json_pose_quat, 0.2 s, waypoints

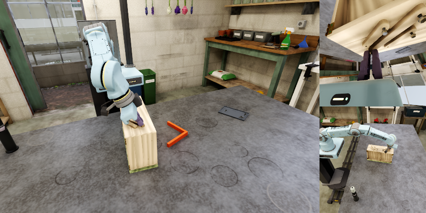R 783 -5 192, 10 42 -90, -96 29 3, 6. Base. Camera 1272 -138 521, -81 35 -48, 41 91 -2
{"arm": {"position": [0.783, -0.005, 0.192], "rotation": [0.168, -0.580, 0.784, 0.145], "gripper": 0.006}, "base": [0.000, 0.000, 0.000]}

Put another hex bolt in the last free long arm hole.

{"arm": {"position": [0.781, -0.004, 0.190], "rotation": [0.178, -0.522, 0.824, 0.132], "gripper": 0.000}}
